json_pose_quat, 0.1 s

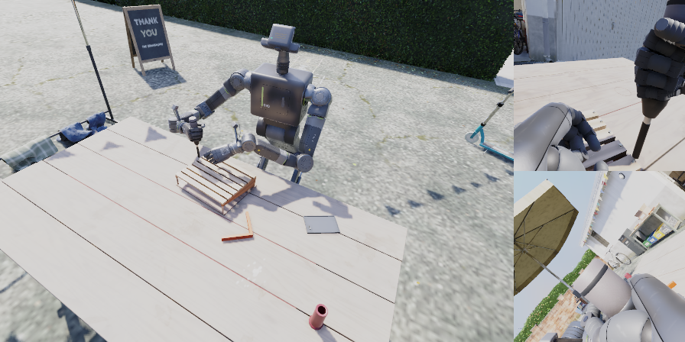R 376 -222 260, -38 92 11, 92 37 14, 0, tips 35 63 103, 20 36 70, 6 34 70, -9 30 66, -21 29 65. L 407 -200 128, -15 -70 -69, -92 36 -16, 4, tips 17 -33 106, 18 -61 108, 6 -43 74, -10 -40 66, -21 -39 60. Base. Camera 1292 431 948, -70 -29 -65, -42 90 5
{"right": {"position": [0.376, -0.222, 0.260], "rotation": [0.589, -0.330, -0.580, -0.455], "gripper": 0.000, "thumb": [0.035, 0.063, 0.103], "index": [0.020, 0.036, 0.070], "middle": [0.006, 0.034, 0.070], "ring": [-0.009, 0.030, 0.066], "little": [-0.021, 0.029, 0.065]}, "left": {"position": [0.407, -0.200, 0.128], "rotation": [0.276, 0.493, -0.777, 0.279], "gripper": 0.004, "thumb": [0.017, -0.033, 0.106], "index": [0.018, -0.061, 0.108], "middle": [0.006, -0.043, 0.074], "ring": [-0.010, -0.040, 0.066], "little": [-0.021, -0.039, 0.060]}, "base": [0.000, 0.000, 0.000]}

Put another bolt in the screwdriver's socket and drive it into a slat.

{"right": {"position": [0.377, -0.223, 0.259], "rotation": [0.588, -0.334, -0.582, -0.452], "thumb": [0.034, 0.066, 0.101], "index": [0.022, 0.046, 0.056], "middle": [0.006, 0.044, 0.059], "ring": [-0.011, 0.043, 0.052], "little": [-0.022, 0.039, 0.047]}, "left": {"position": [0.407, -0.199, 0.128], "middle": [0.007, -0.043, 0.074]}}
